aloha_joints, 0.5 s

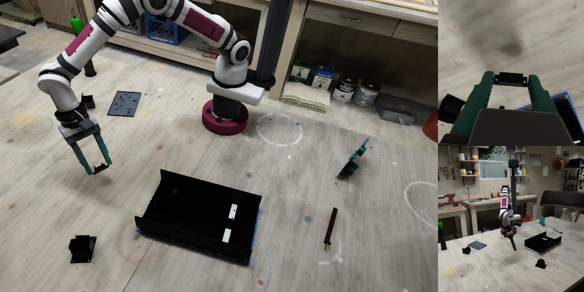R joints 35 49 78 -1 69 54, 418 -217 840, 9 26 -96, -88 46 5, 43. Camera 760 214 1432, -67 -20 -72, -36 93 8
[0.613, 0.863, 1.369, -0.015, 1.199, 0.937, 0.54]

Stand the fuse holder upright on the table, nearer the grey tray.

[0.339, 0.699, 1.623, -0.864, 1.123, 1.684, 0.41]
